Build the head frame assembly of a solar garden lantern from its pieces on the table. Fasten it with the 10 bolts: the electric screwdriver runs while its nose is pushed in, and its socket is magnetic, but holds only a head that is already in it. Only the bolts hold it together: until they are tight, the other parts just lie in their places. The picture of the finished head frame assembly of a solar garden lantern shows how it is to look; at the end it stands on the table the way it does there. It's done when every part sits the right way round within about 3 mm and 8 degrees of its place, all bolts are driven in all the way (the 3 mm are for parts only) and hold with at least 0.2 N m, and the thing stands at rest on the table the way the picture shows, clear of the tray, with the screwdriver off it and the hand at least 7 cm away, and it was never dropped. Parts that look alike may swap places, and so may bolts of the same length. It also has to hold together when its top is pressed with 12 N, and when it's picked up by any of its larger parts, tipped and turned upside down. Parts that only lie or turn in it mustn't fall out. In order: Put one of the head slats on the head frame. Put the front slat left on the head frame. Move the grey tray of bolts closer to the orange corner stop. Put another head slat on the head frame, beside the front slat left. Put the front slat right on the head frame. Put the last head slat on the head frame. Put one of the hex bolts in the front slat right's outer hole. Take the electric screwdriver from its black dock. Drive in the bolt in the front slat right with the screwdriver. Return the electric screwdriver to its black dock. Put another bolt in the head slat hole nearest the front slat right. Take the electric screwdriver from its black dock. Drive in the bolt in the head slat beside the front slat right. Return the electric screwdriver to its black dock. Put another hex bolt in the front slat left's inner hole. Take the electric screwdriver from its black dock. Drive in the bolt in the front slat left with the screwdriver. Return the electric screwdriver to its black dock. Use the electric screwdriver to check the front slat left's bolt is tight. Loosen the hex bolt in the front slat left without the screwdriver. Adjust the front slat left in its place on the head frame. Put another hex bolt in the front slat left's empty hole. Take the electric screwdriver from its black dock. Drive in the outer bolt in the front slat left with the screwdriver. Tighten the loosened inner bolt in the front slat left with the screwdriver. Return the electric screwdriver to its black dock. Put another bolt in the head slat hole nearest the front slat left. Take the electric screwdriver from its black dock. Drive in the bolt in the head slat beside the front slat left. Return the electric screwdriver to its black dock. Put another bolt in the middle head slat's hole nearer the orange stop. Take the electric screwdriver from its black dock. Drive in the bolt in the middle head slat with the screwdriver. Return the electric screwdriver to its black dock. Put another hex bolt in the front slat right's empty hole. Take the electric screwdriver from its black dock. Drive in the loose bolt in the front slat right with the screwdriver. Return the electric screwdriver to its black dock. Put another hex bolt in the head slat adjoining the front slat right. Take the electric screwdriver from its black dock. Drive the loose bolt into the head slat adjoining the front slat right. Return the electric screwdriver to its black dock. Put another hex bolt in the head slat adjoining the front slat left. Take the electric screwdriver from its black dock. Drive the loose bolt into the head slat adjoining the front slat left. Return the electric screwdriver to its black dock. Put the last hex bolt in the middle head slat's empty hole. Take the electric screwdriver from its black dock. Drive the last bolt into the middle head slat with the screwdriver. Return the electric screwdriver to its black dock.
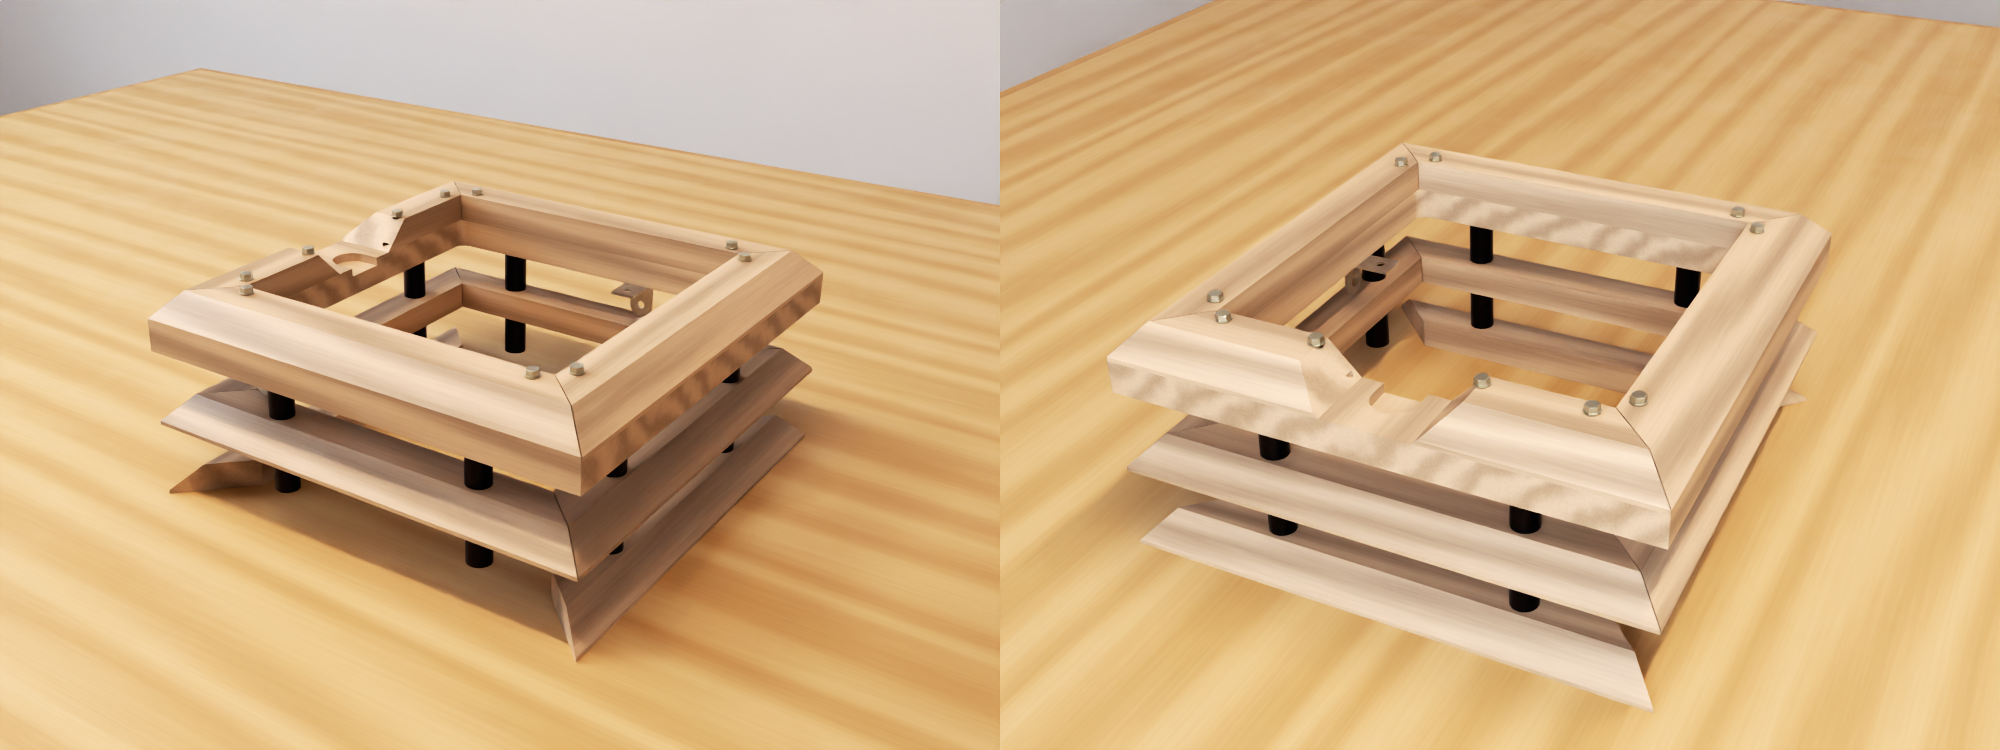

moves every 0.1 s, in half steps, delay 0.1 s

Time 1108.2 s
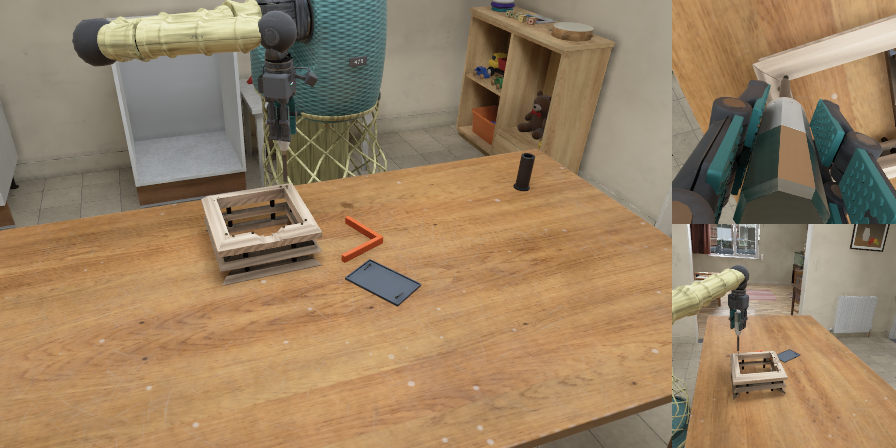C533 R470640566502600502476503403032e355599600

hold
hold
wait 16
R503502500
R504506502
R504508502
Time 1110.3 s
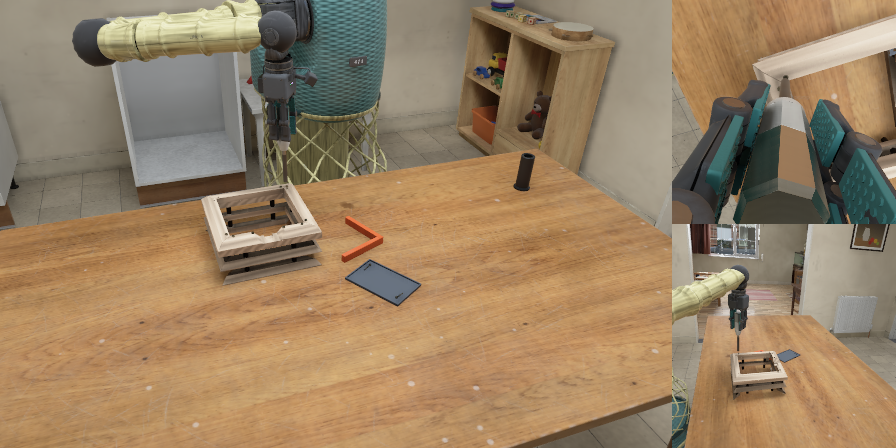C533 R470640566502600502476503403032e355599600

R503506500
R503504500
R501504502
R503504503
R503502503
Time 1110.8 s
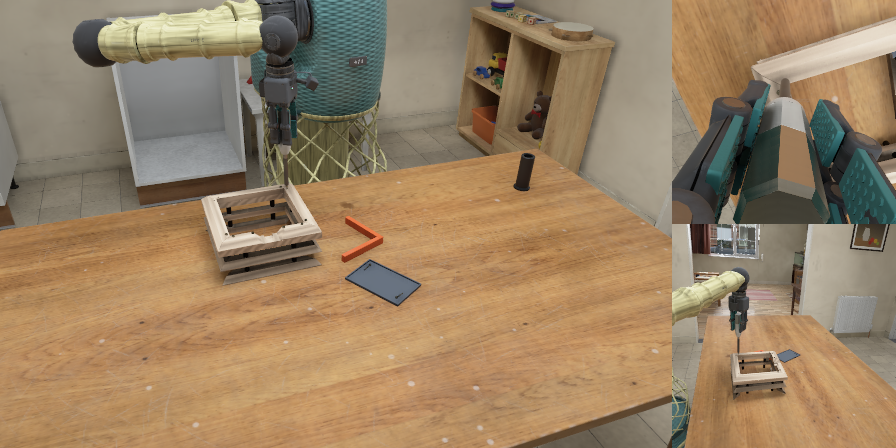C533 R470642566502600502476503403032e355599600

R501502502
R502504499
R502506499
R501506502
R501508502
